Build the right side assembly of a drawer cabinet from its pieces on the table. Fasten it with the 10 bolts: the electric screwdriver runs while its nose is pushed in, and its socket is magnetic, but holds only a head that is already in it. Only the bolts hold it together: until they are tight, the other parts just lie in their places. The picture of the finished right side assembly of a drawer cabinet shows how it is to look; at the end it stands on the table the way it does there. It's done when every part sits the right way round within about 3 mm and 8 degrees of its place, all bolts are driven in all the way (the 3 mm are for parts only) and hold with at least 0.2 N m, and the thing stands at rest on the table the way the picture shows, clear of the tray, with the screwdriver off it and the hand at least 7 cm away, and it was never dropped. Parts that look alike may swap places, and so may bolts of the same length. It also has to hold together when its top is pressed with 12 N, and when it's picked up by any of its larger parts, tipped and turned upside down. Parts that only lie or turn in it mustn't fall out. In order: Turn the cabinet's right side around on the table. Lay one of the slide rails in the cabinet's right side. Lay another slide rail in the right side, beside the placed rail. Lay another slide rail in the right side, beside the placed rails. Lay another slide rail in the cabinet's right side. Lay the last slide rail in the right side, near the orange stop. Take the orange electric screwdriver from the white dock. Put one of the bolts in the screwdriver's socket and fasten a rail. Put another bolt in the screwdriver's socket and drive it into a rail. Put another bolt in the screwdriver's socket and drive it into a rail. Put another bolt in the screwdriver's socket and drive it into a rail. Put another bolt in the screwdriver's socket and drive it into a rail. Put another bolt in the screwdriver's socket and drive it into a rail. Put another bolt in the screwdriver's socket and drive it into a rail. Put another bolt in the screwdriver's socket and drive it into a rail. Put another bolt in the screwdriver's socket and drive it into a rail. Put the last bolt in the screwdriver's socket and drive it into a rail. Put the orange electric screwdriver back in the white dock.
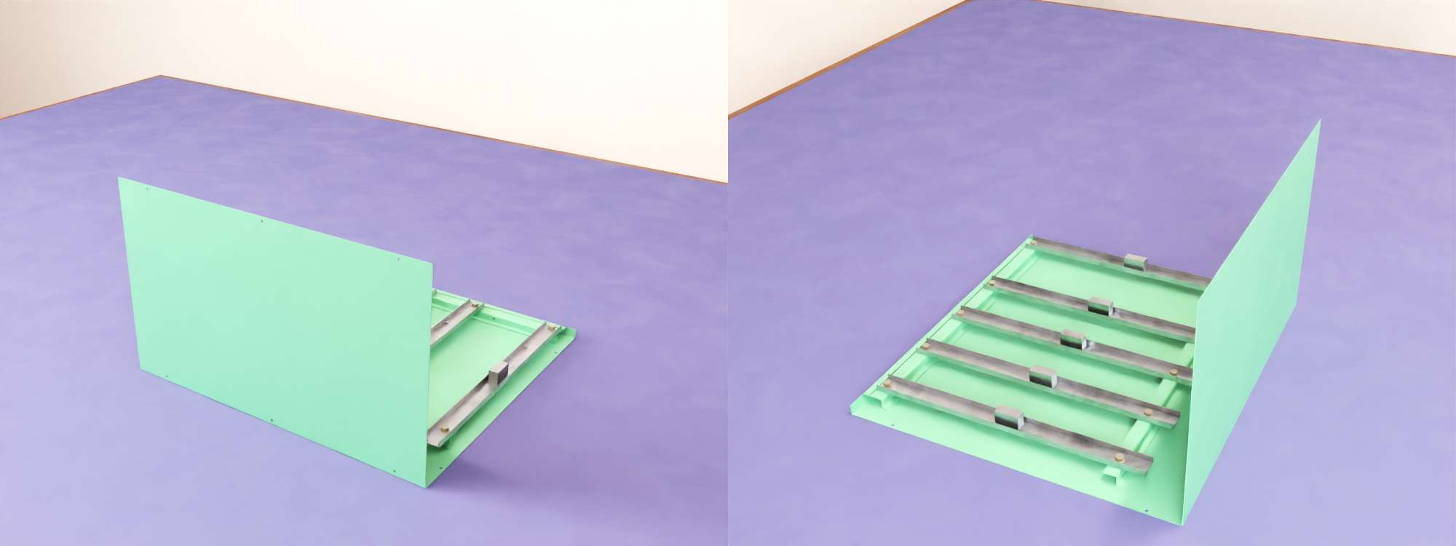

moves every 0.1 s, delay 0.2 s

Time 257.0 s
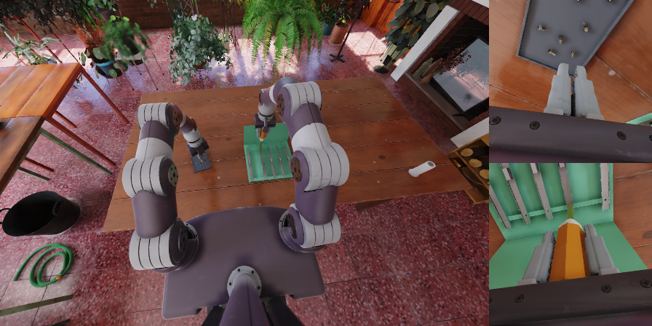C560 R522668387499600500401499488035e532569331 L444695363513598483581500559008e441584330

R500501499 L502511498
R500501498 L501508499
L500506499
L500505499
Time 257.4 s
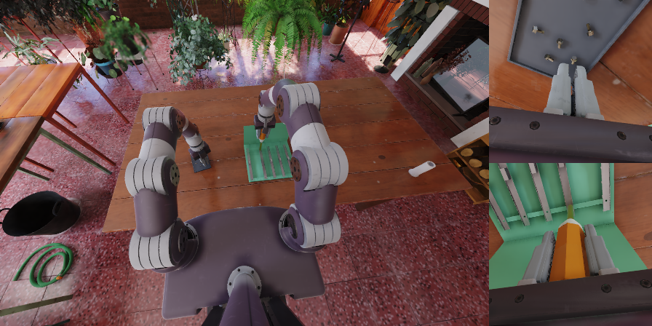C560 R522669387499600500401499489035e532570331 L445700363513598483579500561008e442588331

L500503499
hold
hold
hold
hold
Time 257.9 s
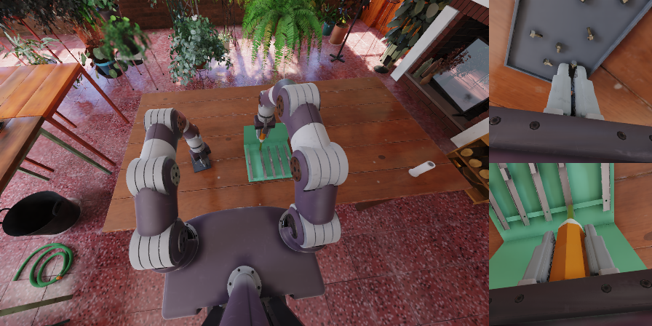C560 R522669387499600500401499488035e532570332 L445702363513598483579500561008e442589332

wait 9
L500500499500500500503
R500499499 L500500499500500500503
R500496499 L500501499500500500496
R501495500
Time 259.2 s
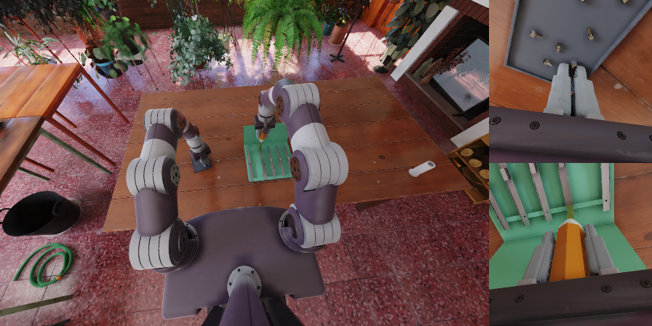C560 R522669387499600500401499488035e532570332 L445702363513598483579500561011e442589332

R501496502 L500501499500500500495
R501498503
hold
R500499500
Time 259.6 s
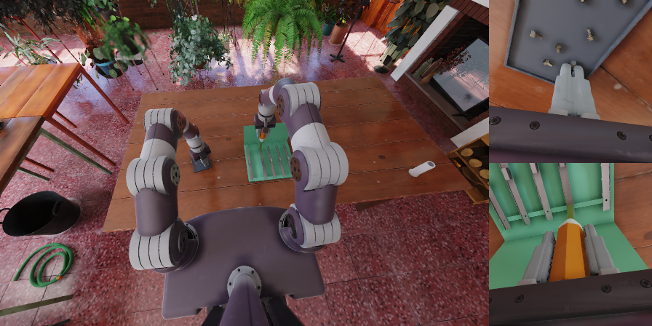C560 R522668388499600499401499489035e532570332 L445702363513598483579500561002e441589332

R499500499
hold
R500499499
R500499499 L500500499
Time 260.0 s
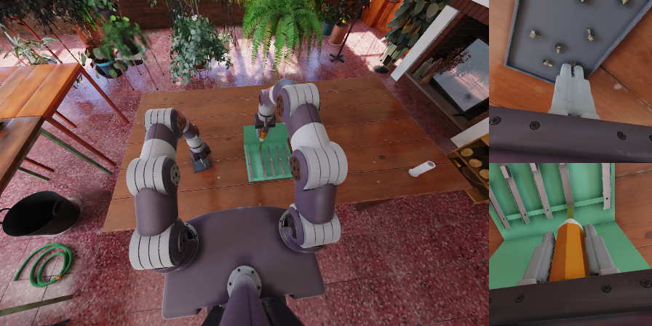C560 R522669388499600500401499489035e532571332 L445702363513598483579500561002e441589332

L500499499
L500495499
L501491499
L501486499
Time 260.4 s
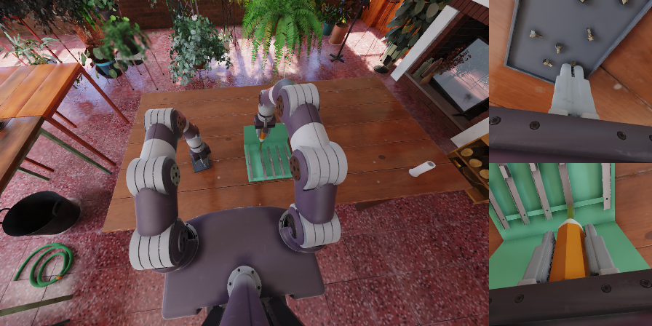C560 R522669388499600500401499489035e532571332 L445702362513598483579500561002e442588331

L501482499
L500484500
hold
hold
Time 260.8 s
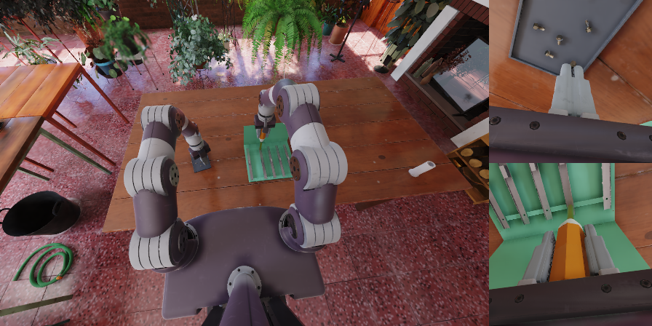C560 R522669388499600500401499489035e532571332 L445695363513598484579500561002e442583330

hold
hold
hold
hold
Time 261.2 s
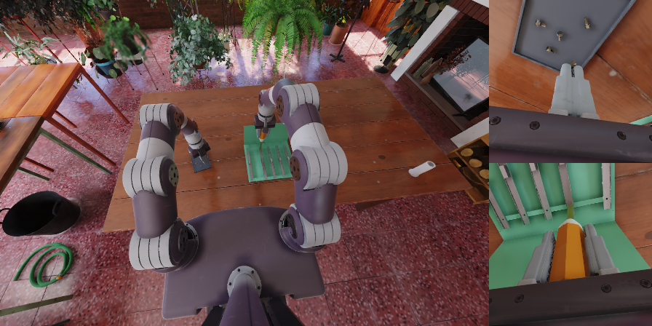C560 R522669388499600500401499489035e532571332 L445695363513598483579500561002e442583330

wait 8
R500499499
R500501498
R500502498
R501503498
R500504499
hold
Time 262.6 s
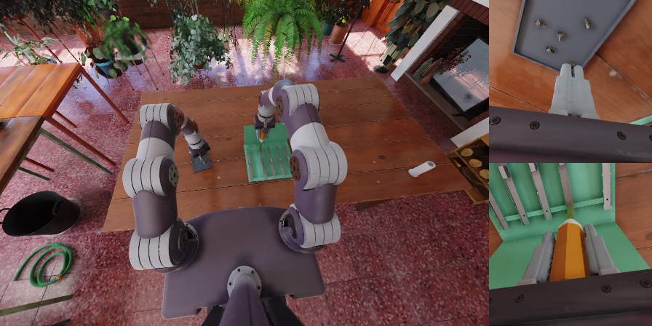C560 R522670388500600500401500488035e532571332 L445695363513598483579500561002e442583330

R500502498
L500499500
R501503498500500500500
hold
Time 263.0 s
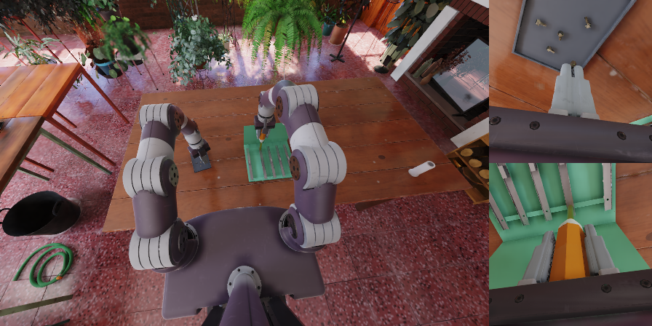C560 R522670388500600500401500488035e532571333 L445695363513598483579500561002e442584330

hold
hold
hold
R500503498
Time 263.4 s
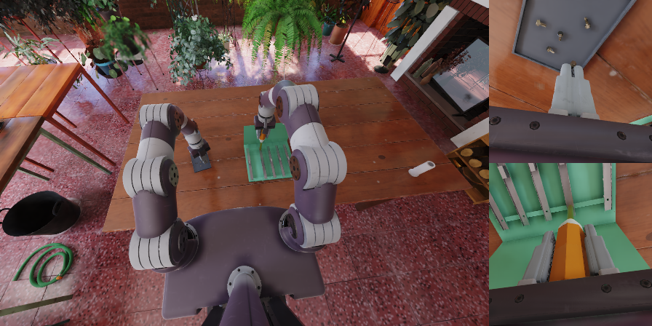C560 R522671388499600500401499488035e532572333 L445695363513598483579500561002e442584330

hold
hold
hold
hold
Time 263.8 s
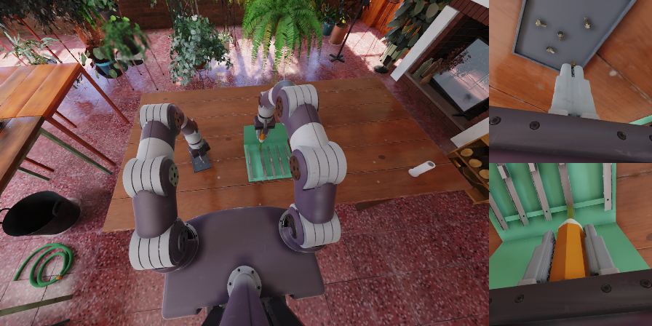C560 R522671388500600500401500488035e532572333 L445695363513598483579500561002e442584330

R500503499
hold
R500503498
R500502497
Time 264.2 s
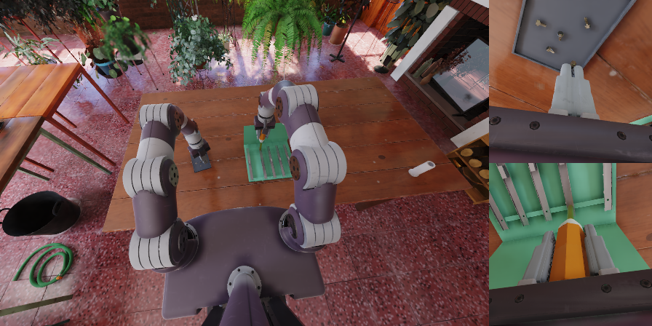C560 R522671388500600500401500488035e532572333 L445695363513598483579500561002e442584330

R500502497
R501503497
hold
R501503498
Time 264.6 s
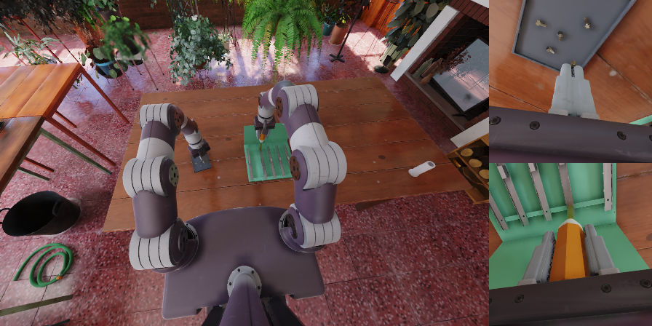C560 R522671388500600500401500488035e532572333 L445695363513598483579500561002e442584330

hold
R501503499
hold
hold
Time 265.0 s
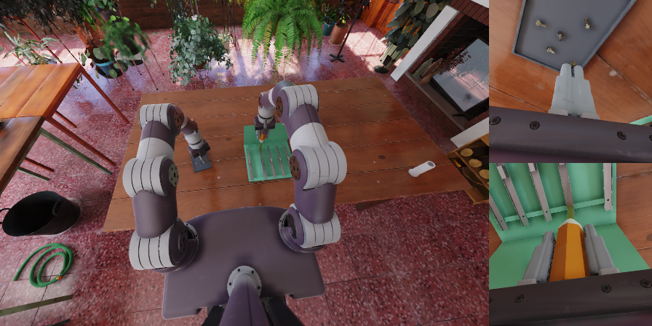C560 R522671388499600500401499488035e532572333 L445695363513598483579500561002e442583330

R500502498
R500503498
hold
hold
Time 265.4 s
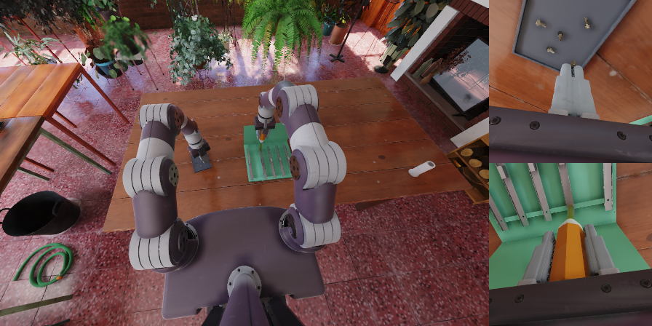C560 R522671388500600500401500487035e532572333 L445695363513598483579500561002e442583330

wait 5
R501503498
hold
hold
hold
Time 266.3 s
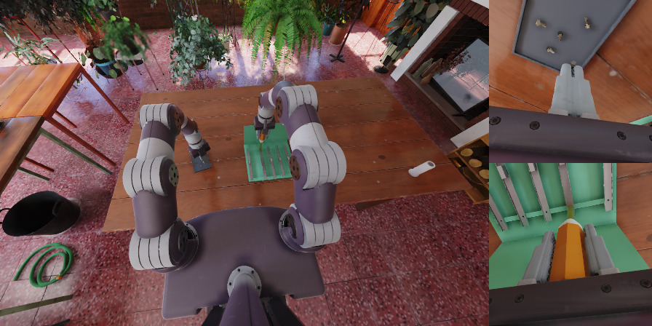C560 R522671388499600500401499488035e532572333 L445695363513598483579500561002e442584330

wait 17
R500502498
R500499498
R501497498500500501500
R504498497501500503500
R506499496502500505500
R507499496503500506500
